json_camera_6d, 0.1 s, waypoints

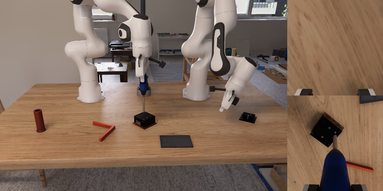R -2 -87 1137, 4 91 41, -14 41 -90, 34. L 425 61 1274, -33 81 48, 38 -35 86, 49. Camera 631, 0 -92 -38
{"right": {"position": [-0.002, -0.087, 1.137], "rotation": [0.990, 0.024, -0.142, -0.139, 0.410, -0.902], "gripper": 0.034}, "left": {"position": [0.425, 0.061, 1.274], "rotation": [-0.863, -0.467, 0.193, 0.380, -0.348, 0.857], "gripper": 0.049}}

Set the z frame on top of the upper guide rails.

{"right": {"position": [-0.002, -0.088, 1.136], "rotation": [0.990, 0.024, -0.141, -0.138, 0.409, -0.902], "gripper": 0.000}, "left": {"position": [0.504, 0.058, 1.284], "rotation": [-0.876, -0.335, 0.346, 0.455, -0.338, 0.824], "gripper": 0.049}}
